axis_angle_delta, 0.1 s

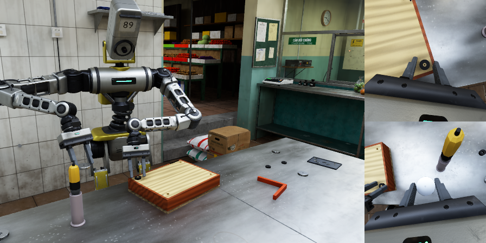R 440 -247 175, 47 18 -86, 35 -94 -1, 47. L 404 -34 76, 49 -8 -87, -18 -98 -1, 41. Base. Camera 1467 -370 587, -86 44 -25, 45 89 2

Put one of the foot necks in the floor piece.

right position: 0.0 0.0 0.0; gripper: 3.7
left position: 0.0 0.6 0.8
base: 0.0 0.0 0.0
